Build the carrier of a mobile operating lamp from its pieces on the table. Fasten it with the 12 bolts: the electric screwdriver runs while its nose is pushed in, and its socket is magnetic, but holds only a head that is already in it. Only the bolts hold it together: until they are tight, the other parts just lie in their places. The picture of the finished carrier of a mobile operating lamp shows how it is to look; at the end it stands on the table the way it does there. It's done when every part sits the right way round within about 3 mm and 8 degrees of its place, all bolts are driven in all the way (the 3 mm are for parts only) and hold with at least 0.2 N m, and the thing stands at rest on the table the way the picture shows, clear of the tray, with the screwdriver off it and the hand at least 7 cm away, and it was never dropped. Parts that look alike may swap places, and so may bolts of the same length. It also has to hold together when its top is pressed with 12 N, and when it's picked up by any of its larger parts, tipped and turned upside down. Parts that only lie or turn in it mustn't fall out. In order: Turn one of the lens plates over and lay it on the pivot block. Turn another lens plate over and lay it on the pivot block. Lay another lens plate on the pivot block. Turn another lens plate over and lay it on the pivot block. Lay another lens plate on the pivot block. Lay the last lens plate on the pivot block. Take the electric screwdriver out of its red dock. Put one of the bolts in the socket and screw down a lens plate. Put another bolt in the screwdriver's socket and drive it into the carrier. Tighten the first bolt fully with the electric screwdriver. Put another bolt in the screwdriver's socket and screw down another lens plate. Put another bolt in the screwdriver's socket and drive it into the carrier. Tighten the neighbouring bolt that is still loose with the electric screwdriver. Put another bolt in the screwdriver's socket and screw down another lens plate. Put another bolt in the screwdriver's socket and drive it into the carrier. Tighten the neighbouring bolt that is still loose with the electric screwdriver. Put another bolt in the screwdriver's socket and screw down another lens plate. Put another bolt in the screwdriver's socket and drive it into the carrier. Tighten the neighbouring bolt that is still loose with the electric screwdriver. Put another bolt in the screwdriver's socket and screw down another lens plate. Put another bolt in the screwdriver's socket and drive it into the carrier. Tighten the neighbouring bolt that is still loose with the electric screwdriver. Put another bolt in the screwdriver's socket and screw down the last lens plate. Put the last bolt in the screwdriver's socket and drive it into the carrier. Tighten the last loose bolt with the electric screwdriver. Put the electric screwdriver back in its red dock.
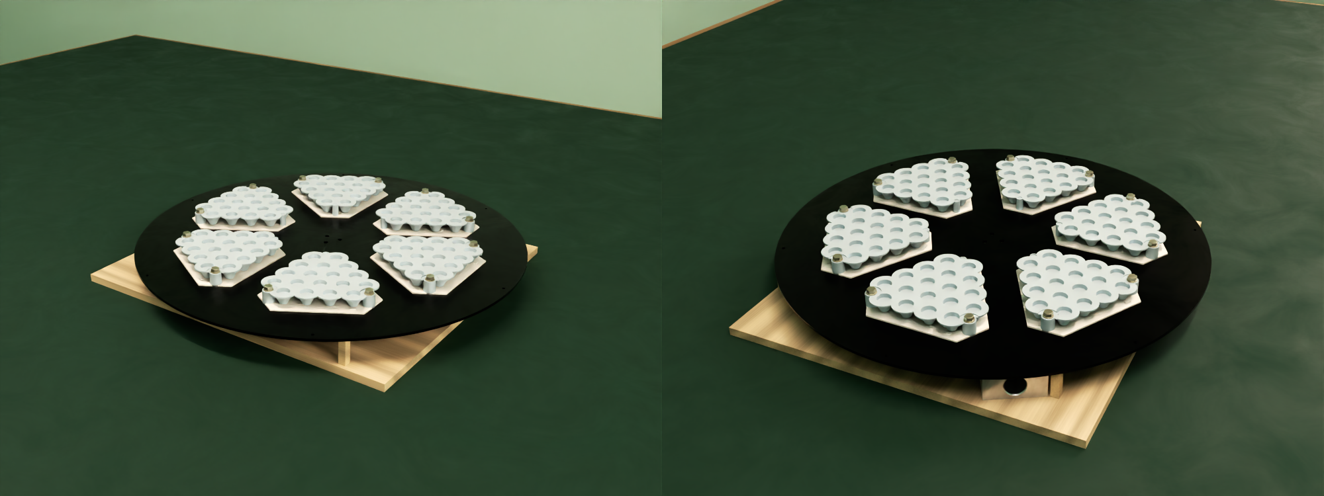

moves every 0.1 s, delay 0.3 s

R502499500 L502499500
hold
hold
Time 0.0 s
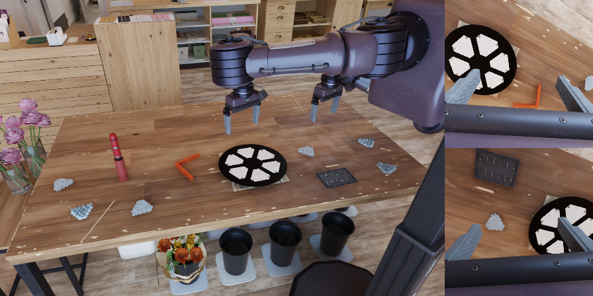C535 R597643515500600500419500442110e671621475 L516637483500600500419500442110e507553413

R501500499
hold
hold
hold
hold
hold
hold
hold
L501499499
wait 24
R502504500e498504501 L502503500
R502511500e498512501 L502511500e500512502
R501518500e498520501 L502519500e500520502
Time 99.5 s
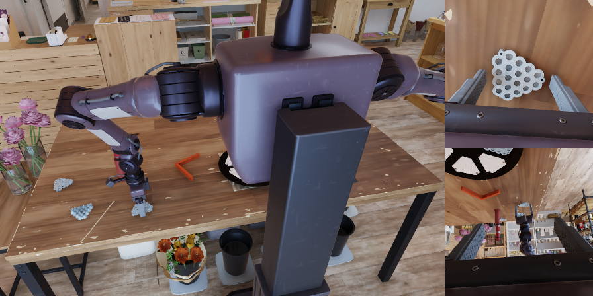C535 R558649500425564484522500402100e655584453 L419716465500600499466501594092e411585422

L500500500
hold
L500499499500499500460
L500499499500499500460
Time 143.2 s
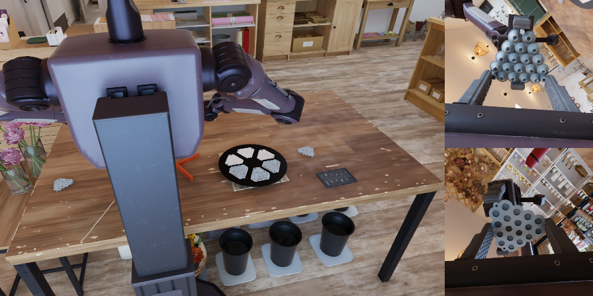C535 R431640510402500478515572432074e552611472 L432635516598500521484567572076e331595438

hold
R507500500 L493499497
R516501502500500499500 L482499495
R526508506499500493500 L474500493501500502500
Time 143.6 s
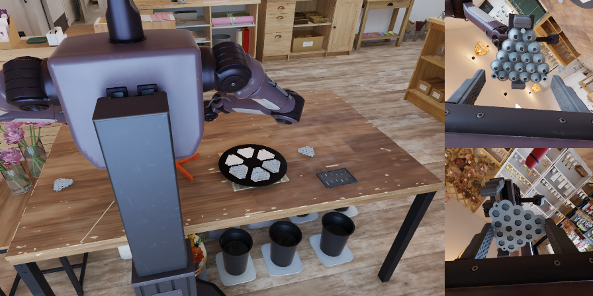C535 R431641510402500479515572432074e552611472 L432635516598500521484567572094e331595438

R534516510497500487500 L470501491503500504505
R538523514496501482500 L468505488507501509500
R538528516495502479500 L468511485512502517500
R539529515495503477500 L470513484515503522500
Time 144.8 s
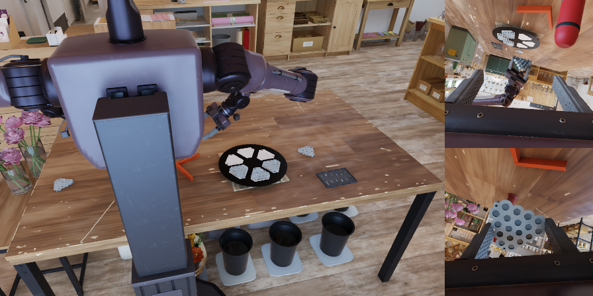C535 R476669527425564484548535419074e561594476 L397647500583553517472513595099e320574421

R543526517499509478500
R543526518500509478500 L500500499
R543525518501509479500
R542525516502509479500 L500499499
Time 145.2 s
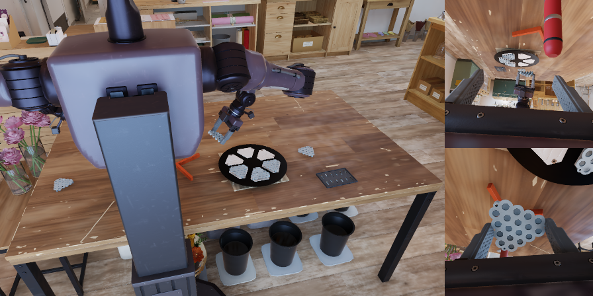C535 R495681535449585489546517413074e559592479 L391649497575564516479500598099e320570419

R542525515503509479500
R539526514503509480500
R535526514503508483500
R523523510503506488500
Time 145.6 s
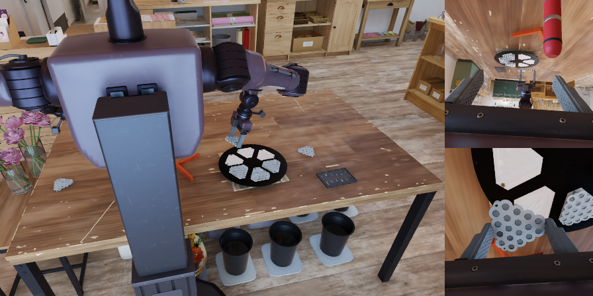C535 R512691542474596495538505408074e556593483 L391649498575565516479500598099e320570419

R509519504502503494500
R501512500
R500504499
hold
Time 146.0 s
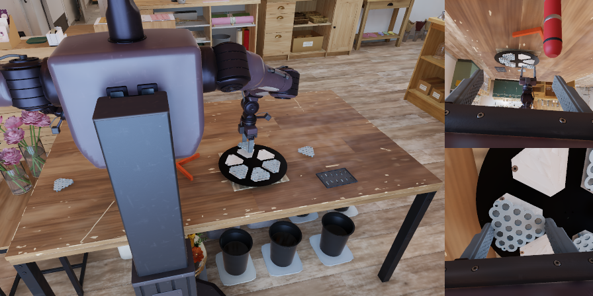C535 R527703548498600500527500404074e550597486 L391649498575565516479500598099e320570419

hold
hold
hold
hold
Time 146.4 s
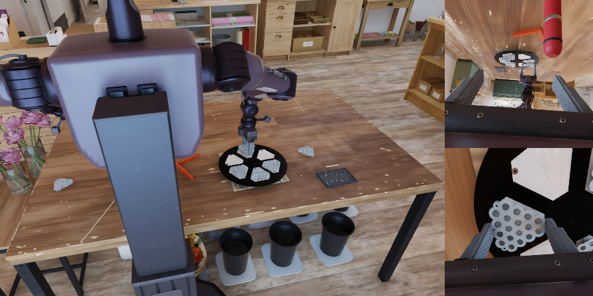C535 R528706549500600501527501404074e548598487 L391649498575564516479500598099e320570419

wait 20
R499500498
R497503496499500500500
R497505496
R499505497
R499504498
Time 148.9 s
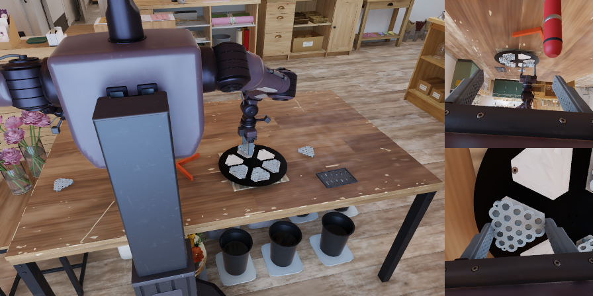C535 R527706548500600501527500404074e548598487 L391649498575564516479500598099e320570419

R499503498
hold
R500501499
R500501499500500500514
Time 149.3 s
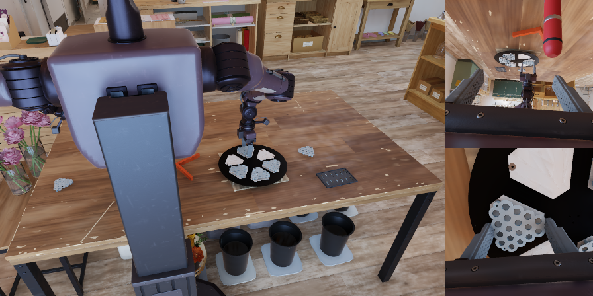C535 R527709548500600500527500404074e547599487 L391649498575564516479500598099e320570419

hold
hold
hold
hold
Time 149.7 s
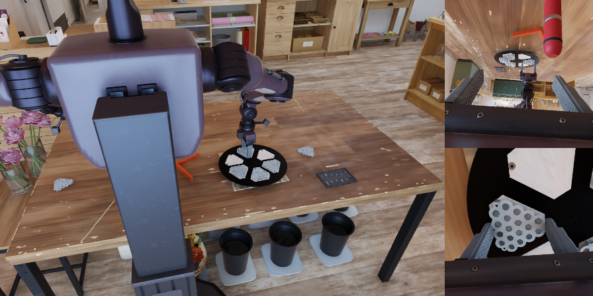C535 R527710548500600500527500404074e546600487 L391649498575564516479500598099e320570419

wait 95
R500494499 L494502499501500502504
R499484499 L484507499501501506500
R494474496500500502500 L473512500500503511500
R488467491499501505500 L464517502500504516500
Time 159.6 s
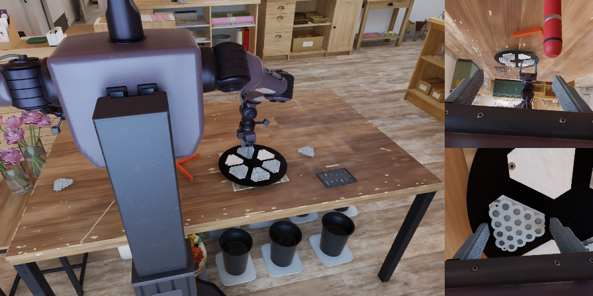C535 R527710548500600500527500404088e546600487 L391649498575564516479500598099e320570419

R480465486498501509512 L457521504501505518500
R470467480497501514500 L453523504500506519500
R465468477496501516500e515489491 L454525504500505518500
R464468476496501516500 L458529504500505517500e504499521
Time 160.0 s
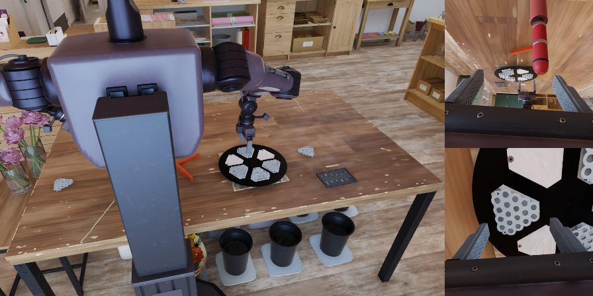C535 R524699546497600499526500403088e552596485 L380654498564576514483496599099e320569421

R464466476496501517500 L460532502499505517500
R464466475496500517500 L462531502499505516500
R464465476496500517500 L465534501499505515500
R465465477495501517500 L466537501499504514500
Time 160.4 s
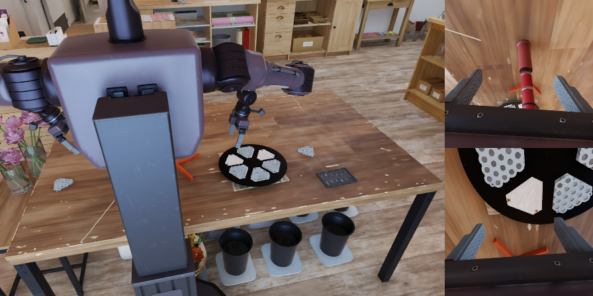C535 R512687538478597495525501403100e560590480 L362665500545589510492493599103e321569427

R465466478495501517500 L466539501498504513500
R465466478496501517500 L466539502498504513500e513513528
R466466479496501517500 L469538502499504513500
R469467480496501516500 L473535501499504512500
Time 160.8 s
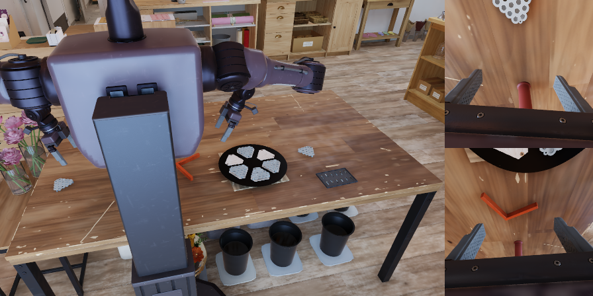C535 R496671528454588490524501403100e565586474 L345680501524597505502495600103e324572436

R475472483497500513500 L480530499499503508500
R482479487498500510500 L491522499500501504500
R488487492498500507500 L498514499
R495495496 L500505500
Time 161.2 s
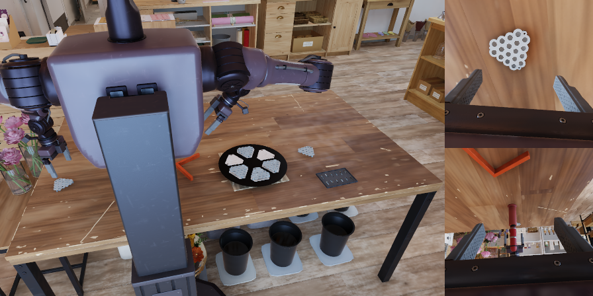C535 R480656519434574486522501402100e569583469 L330697502506600501509499600103e329579446

hold
hold
hold
hold
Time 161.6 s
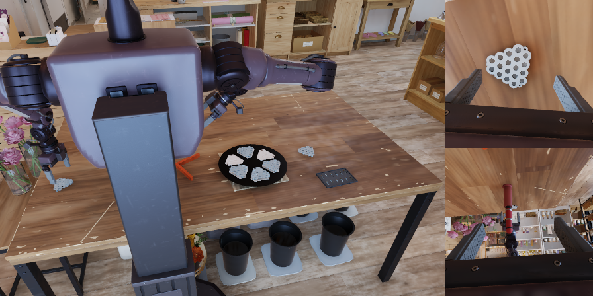C535 R473649514425564484522500402100e570582467 L326706502500600500511500599103e332583449

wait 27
L501500499500500500488
L500504495500501500500
L498511489500502500500
L498515487500503500500
L499516489500503500500
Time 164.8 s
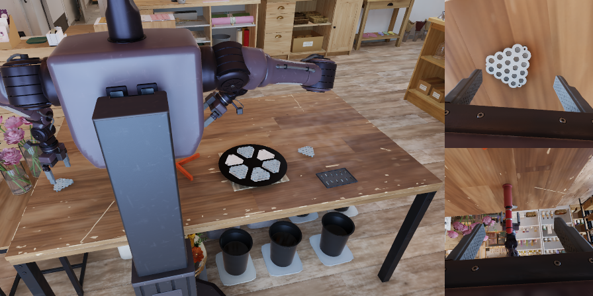C535 R473649514425564484522500402100e570582467 L327706503500600500511500599103e332583449

L500515493
L501512497
L501507499
L500503499
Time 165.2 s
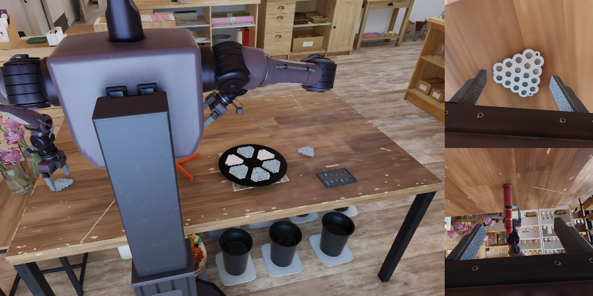C535 R473649514425564484522500402100e570582467 L326713498500600500514500599091e333586448

L500501499
L500501499
L500501499
hold
